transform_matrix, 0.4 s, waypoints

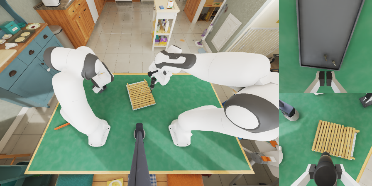R 381 -119 1048, -23 41 -89, 87 50 1, 36. L 469 400 796, 0 0 -100, 89 -46 0, 4. Head 0 60. Camera -93 0 1656, 50 0 -87, 0 -100 0
right matrix: -0.445 0.867 -0.226 0.381 0.766 0.498 0.407 -0.119 0.465 0.008 -0.885 1.048; gripper: 0.036
left matrix: 0.460 0.888 0.004 0.469 0.888 -0.460 0.002 0.400 0.004 0.003 -1.000 0.796; gripper: 0.004
head: -0.001 1.048

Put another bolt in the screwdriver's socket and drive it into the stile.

right matrix: -0.440 0.869 -0.228 0.382 0.760 0.495 0.420 -0.121 0.478 0.012 -0.878 1.042; gripper: 0.026
left matrix: 0.435 0.900 -0.001 0.470 0.900 -0.435 0.002 0.400 0.002 -0.002 -1.000 0.780; gripper: 0.007
head: -0.002 1.049
